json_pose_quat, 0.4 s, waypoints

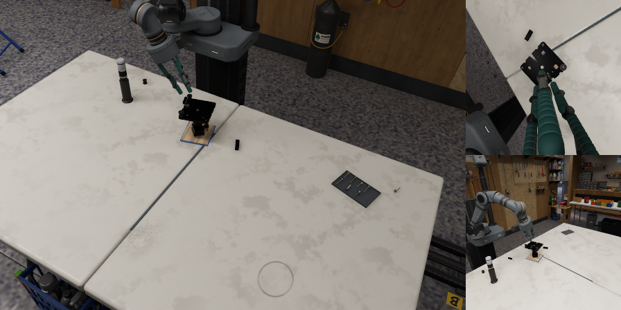R 514 179 215, -13 40 -91, 98 21 -5, 32. Base. Camera 1535 865 1098, -64 -30 -71, -46 89 4
{"arm": {"position": [0.514, 0.179, 0.215], "rotation": [0.181, -0.620, -0.755, -0.115], "gripper": 0.032}, "base": [0.000, 0.000, 0.000]}

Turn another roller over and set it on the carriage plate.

{"arm": {"position": [0.511, 0.185, 0.196], "rotation": [0.047, -0.460, -0.886, -0.036]}}
